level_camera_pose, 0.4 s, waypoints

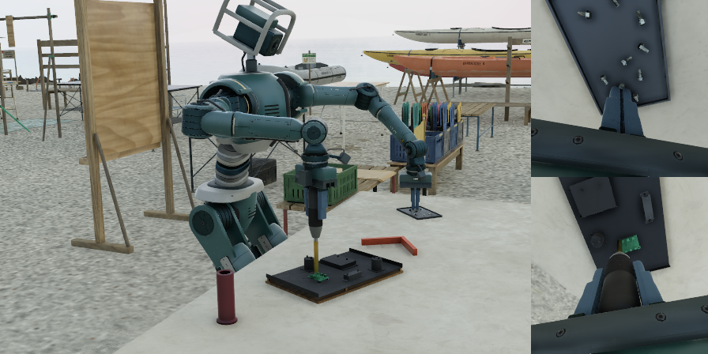R 115 436 1650, 0 100 0, 60 0 -80, 36. L 520 604 2340, 2 100 5, -98 0 20, 2. Base. Camera 1379, -1 20 98, 100 3 0
R529609662500600500560500420036 L630651835502600505402500520002 B500500500

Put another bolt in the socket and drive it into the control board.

R529608662501600500560500420000 L630651835501600506402499521000
